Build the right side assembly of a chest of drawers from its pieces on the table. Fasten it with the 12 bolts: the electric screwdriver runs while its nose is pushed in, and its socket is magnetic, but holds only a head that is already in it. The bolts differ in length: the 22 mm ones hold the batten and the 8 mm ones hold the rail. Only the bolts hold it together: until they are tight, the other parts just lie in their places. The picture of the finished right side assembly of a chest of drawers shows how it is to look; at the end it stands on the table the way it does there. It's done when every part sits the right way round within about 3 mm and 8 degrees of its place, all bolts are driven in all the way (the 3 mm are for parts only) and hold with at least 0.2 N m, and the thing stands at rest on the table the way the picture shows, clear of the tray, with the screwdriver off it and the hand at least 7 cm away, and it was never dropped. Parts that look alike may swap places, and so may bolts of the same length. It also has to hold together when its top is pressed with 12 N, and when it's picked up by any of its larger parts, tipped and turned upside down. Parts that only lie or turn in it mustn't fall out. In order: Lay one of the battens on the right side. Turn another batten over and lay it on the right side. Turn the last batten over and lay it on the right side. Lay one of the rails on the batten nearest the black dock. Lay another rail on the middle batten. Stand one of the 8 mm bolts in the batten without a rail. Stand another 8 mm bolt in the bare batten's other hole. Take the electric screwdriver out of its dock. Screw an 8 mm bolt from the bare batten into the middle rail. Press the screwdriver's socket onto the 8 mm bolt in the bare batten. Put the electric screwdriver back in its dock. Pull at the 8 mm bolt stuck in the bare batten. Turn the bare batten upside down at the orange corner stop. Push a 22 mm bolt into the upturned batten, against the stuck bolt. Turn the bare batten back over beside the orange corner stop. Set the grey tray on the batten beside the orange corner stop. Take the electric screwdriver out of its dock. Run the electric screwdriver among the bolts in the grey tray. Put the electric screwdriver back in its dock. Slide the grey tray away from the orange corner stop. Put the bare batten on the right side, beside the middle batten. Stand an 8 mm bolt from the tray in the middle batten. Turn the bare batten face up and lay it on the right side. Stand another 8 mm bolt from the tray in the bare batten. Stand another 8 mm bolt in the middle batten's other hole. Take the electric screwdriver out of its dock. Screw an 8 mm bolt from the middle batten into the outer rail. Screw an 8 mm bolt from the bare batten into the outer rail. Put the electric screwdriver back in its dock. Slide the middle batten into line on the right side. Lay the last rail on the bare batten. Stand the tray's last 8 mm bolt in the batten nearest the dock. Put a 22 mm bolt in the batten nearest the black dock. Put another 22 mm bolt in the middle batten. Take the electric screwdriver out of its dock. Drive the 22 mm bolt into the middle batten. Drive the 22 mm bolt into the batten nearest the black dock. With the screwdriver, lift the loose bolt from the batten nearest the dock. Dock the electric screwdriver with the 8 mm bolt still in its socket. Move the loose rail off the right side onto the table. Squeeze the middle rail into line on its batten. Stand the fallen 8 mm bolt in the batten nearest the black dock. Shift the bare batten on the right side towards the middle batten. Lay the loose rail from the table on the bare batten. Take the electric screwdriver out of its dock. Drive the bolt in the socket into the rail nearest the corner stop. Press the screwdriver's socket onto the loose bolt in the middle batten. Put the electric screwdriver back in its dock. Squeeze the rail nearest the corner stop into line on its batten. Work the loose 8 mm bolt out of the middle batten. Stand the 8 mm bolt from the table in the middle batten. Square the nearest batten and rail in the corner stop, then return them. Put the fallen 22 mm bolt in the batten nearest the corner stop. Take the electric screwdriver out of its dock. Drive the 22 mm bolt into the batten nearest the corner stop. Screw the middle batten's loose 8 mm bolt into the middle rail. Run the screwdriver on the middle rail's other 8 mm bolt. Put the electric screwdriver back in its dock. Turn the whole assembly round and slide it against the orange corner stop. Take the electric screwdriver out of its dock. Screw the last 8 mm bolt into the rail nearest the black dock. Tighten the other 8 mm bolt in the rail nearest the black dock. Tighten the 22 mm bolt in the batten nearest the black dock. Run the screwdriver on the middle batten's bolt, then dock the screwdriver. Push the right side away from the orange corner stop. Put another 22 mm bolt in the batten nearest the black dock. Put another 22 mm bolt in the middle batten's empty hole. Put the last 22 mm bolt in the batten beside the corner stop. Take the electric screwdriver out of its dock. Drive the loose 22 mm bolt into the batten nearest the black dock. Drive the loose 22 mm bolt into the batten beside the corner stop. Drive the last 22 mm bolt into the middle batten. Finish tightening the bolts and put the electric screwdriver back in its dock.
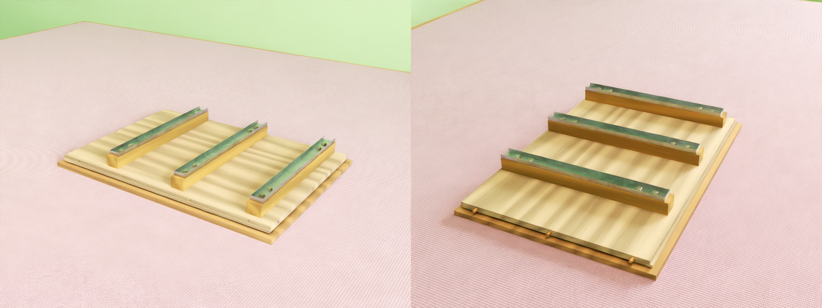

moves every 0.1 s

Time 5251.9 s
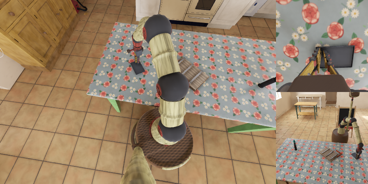C567 R499711424500600501540501408011e520572346

hold
hold
R500499499
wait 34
R500499499500500500489
hold
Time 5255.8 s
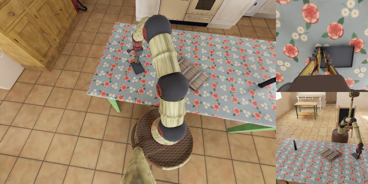C566 R499711424500600501540501408011e519572346

hold
hold
hold
hold
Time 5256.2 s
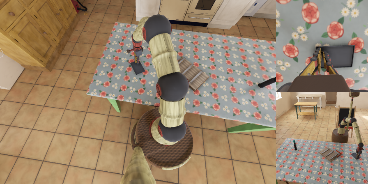C566 R499711424500600501540501408006e519572346

hold
hold
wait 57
R501497500
R501495499
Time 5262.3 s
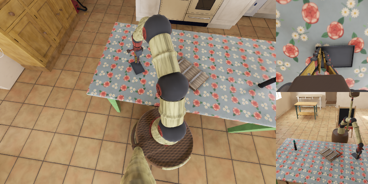C567 R499711424500600501540501408006e519572346

R501490499
R501482499
R502475500
R503472499500499500500
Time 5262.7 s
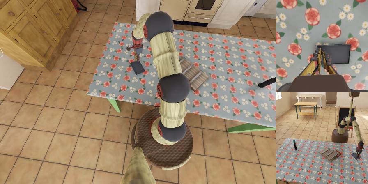C567 R500703424500600502540501408006e520569344

R507473496499496500500
R514476491500490500500
R523482485500484500500
R533489480500477500500
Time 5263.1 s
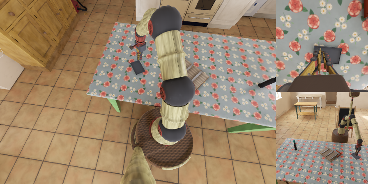C566 R507695419500600502556502417006e524561338

R541494476499472500500
R546498472499468500500
R548500471499466499500
R547500470500466499500
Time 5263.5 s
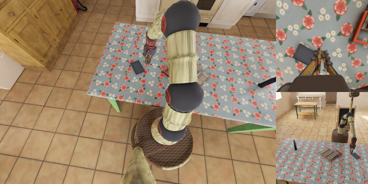C566 R526694408499600502588501452006e533554332

R546499471500466499500
R546499470500466499500
R546500470499465499500
R548501471499465499500
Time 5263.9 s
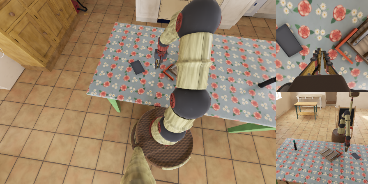C566 R545695396499600501600501501006e542549325

R549500472499465499500
R548499471500466499500
R546500472500467499500
R544502474500469499500
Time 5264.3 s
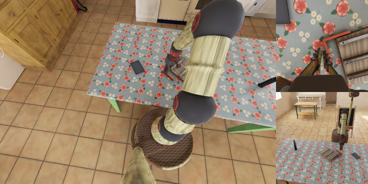C566 R563696386499600501590500543006e551547318

R538505478500472499500
R529508482500478499500
R520511487499486498500
R510513492500492498500
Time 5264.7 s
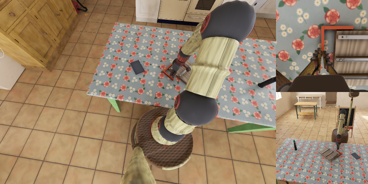C566 R577700379500600501571500571006e558547317

R503512497500497499500
R500508498
R500505499500500500500
hold
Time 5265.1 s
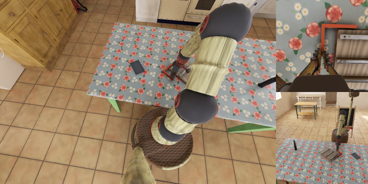C566 R577704378500600500569499572006e559550319

R499500498
hold
R499499499
hold
